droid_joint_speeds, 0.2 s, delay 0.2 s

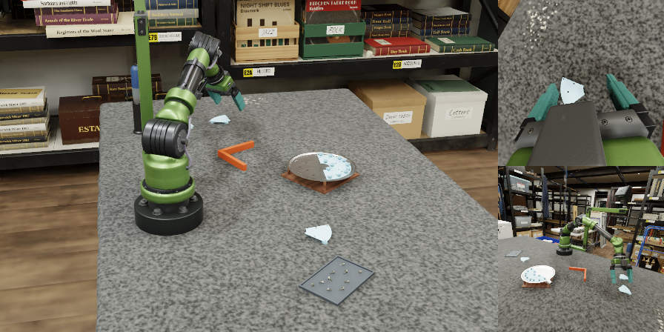R joints -60 57 25 62 -70 52 49, 265 611 836, 43 36 -83, 65 -76 0, 94. Camera -90 -1337 1534, 19 88 -43, 98 -21 1

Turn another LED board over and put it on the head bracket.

[0.02, 0.15, 0.13, -0.06, -0.22, 0.03, 0.10, 0.01]
